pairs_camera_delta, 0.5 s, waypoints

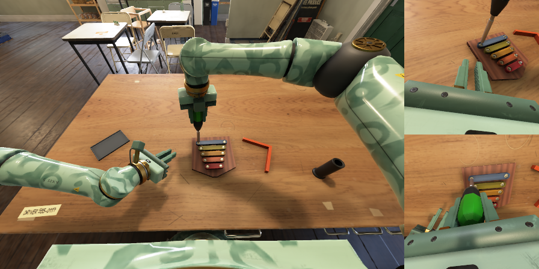R -16 -58 491, -1 59 81, 98 -15 12, 34. L -118 73 508, 49 -27 83, 83 45 -34, 13. Base. Camera 542, 0 -60 -80

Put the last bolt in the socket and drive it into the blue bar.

R: position x=+0 y=+0 z=+1 grip=-34 | L: position x=+0 y=+0 z=+0 rotation rx=+0.1 ry=+0.0 rz=+0.1
